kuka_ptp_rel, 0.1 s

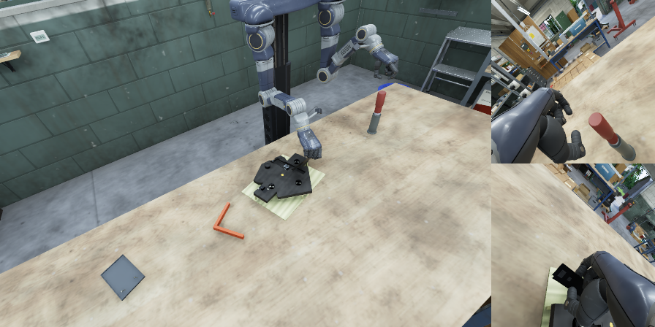R joints -32 6 41 98 -2 -64 -6, 489 -243 86, 2 -3 -100, 100 -8 2, 0, tips 18 35 106, 19 54 106, 6 45 63, -10 43 56, -22 42 51. L joints 15 8 -5 132 8 -88 -6, 442 229 278, 26 0 -97, -97 0 -26, 17, tips 17 -24 107, 17 -69 108, 6 -43 74, -10 -40 66, -21 -39 60. Torso joints 649. Base. Camera 1061 -827 829, -67 30 -68, 51 85 -12

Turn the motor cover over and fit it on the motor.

R: PTP_REL {A1 -1.33, A2 -0.40, A3 -0.74, A4 0.25, A5 -6.50, A6 -0.70, A7 9.62}
R: SET_index({index_x -0.6, index_y 1.0, index_z 0.9})
